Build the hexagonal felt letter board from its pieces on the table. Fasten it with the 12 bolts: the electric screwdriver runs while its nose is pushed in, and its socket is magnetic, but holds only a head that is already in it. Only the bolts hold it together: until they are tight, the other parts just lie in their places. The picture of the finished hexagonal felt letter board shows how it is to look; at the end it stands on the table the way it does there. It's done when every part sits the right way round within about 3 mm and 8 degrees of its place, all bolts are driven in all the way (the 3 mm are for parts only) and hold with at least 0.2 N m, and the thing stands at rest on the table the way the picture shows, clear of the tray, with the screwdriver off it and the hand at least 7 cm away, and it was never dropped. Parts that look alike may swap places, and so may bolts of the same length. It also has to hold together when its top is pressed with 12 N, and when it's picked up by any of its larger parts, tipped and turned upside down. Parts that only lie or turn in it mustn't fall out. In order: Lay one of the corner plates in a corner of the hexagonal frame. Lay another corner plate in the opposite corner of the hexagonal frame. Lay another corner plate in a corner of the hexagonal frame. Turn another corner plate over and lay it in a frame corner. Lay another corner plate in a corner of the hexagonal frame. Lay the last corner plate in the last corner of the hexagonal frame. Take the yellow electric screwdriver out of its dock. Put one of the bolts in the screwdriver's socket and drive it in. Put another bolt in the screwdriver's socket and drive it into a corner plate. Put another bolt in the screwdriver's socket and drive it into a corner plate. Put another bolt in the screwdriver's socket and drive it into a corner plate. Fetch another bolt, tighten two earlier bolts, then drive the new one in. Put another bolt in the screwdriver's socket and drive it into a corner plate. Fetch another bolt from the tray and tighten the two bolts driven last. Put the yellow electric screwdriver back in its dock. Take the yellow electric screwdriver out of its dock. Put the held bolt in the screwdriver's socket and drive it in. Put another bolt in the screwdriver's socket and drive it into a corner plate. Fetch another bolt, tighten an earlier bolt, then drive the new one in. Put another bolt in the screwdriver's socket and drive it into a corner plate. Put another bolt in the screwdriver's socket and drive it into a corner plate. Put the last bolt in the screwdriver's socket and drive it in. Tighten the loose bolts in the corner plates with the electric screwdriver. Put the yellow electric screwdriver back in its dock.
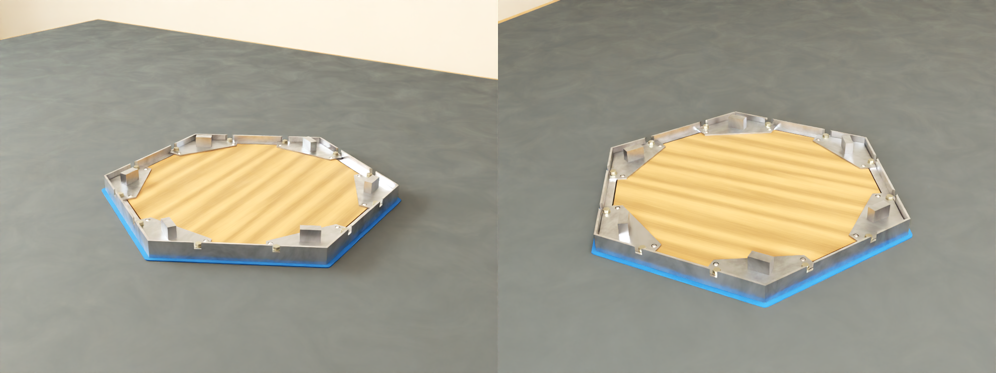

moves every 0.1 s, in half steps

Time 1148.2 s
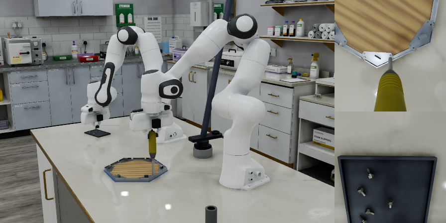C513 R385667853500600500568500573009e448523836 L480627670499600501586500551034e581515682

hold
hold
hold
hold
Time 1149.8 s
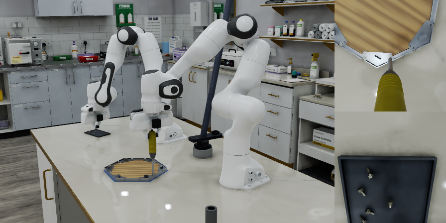C513 R385667853500600500568500573009e448523836 L480627670499600502586500551034e581515682

hold
hold
hold
hold
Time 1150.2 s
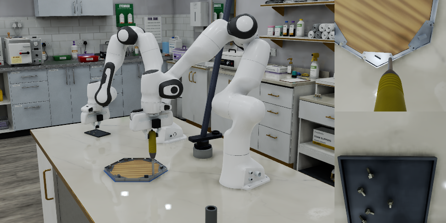C513 R385667853500600500568500573009e448523836 L480627670499600502586500551034e581515682

hold
hold
hold
hold
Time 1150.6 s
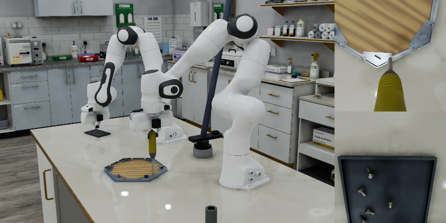C513 R385667853500600500568500573009e448523836 L480627670499600502586500551034e581515682

hold
hold
hold
hold
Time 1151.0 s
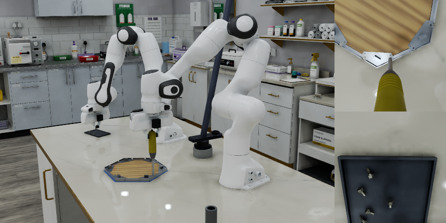C513 R385667853500600500568500573009e448523836 L480627670499600502586500551034e581515682

hold
hold
hold
hold
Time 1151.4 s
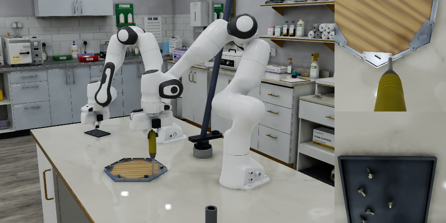C513 R385667853500600500568500573009e448523836 L480627670499600502586500551034e581515682

hold
hold
hold
hold
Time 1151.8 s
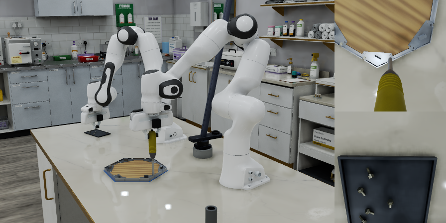C513 R385667853500600500568500573009e448523836 L480627670499600502586500551034e581515682

hold
hold
hold
hold
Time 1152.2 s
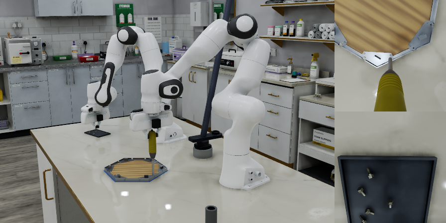C513 R385667853500600500568500573009e448523836 L480627670499600502586500551034e581515682

hold
hold
hold
hold
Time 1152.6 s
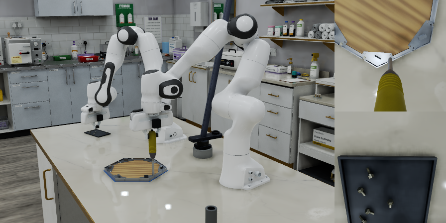C513 R385667853500600500568500573009e448523836 L480627670499600502586500551034e581515682

hold
hold
hold
hold
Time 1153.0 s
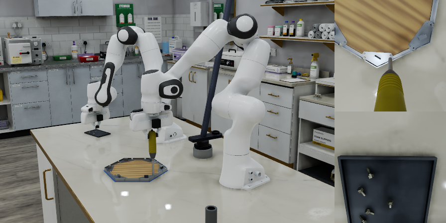C513 R385667853500600500568500573009e448523836 L480627670499600502586500551034e581515682

hold
hold
hold
hold
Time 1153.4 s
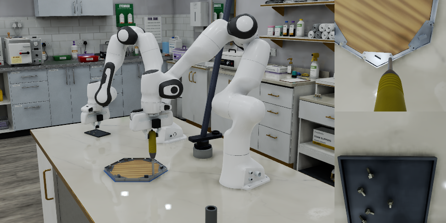C513 R385667853500600500568500573009e448523836 L480627670499600502586500551034e581515682

hold
hold
hold
hold
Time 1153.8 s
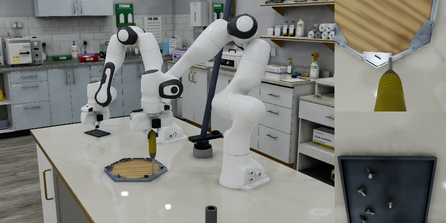C513 R385667853500600500568500573009e448523836 L480627670499600502586500551034e581515682

hold
hold
hold
hold
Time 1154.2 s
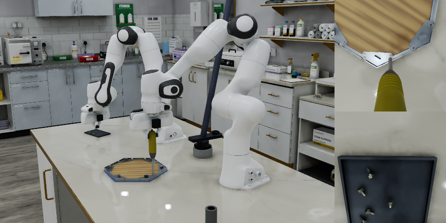C513 R385667853500600500568500573009e448523836 L480627670499600502586500551034e581515682

hold
hold
hold
hold
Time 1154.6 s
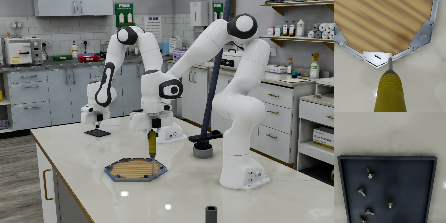C513 R385667853500600500568500573009e448523836 L480627670499600502586500551034e581515682

hold
hold
hold
hold
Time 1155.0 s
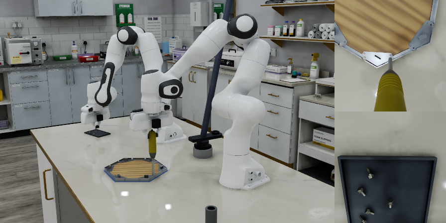C513 R385667853500600500568500573009e448523836 L480627670499600502586500551034e581515682

hold
hold
hold
hold
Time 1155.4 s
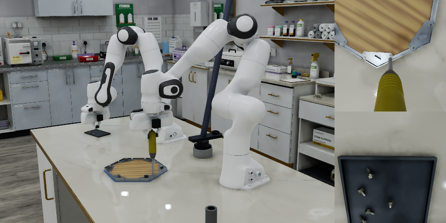C513 R385667853500600500568500573009e448523836 L480627670499600502586500551034e581515682

hold
R502504501 L500498500
R502510501 L500494500
R501518498 L499484502
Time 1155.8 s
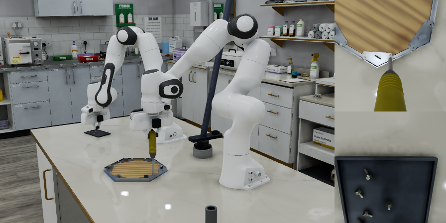C513 R386668853500600500568500573009e447524837 L480627670499600502586500552034e582515682

R501522498500502500500 L498474504
R501524498 L498468504
R500518500 L499472502
R500512500 L497478501e513506511
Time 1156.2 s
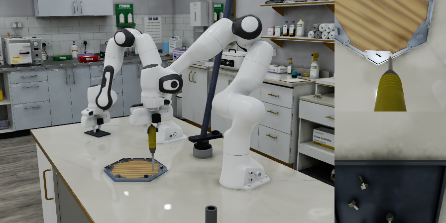C513 R386672853500600500569500573009e444527838 L480621671499600502586500552034e586516684

R500508500 L497486501
R501506498
R501504498
R500504500
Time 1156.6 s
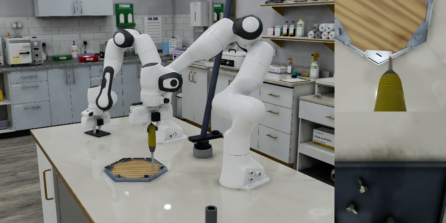C513 R386674852500600500569500573009e443528838 L480620671499600502586500552034e587517685

hold
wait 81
R500500500500500500491
hold
hold
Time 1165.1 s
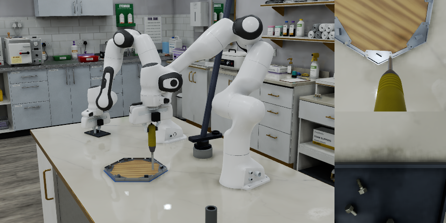C513 R386674853500600500569500573003e442528838 L480620671499600502586500552034e587517685

hold
hold
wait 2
R500498500
R500494500
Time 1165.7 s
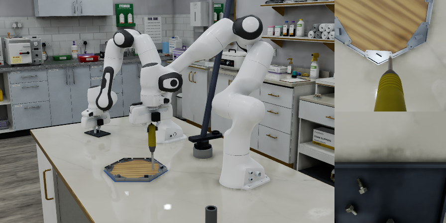C513 R386674852500600500569500573002e442528838 L480620671499600502586500552034e587517685

R500488500
R500486500
R500488500
R500490500
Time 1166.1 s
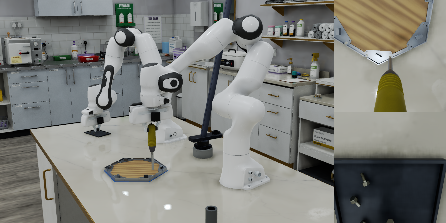C513 R386671852500600501569500573002e444526838 L480620671499600502586500552034e587517685

R498494499
hold
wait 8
R500498500
R502494501
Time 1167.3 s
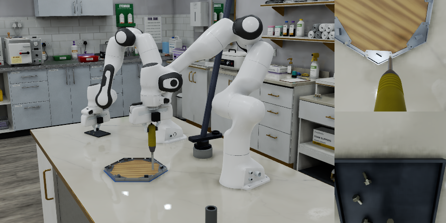C513 R386670852500600500569500573002e445526837 L480620671499600502586500552034e587517685

R502488496498506499500
R505482485496516496500
R509478469491528491500
R517478448488544485500
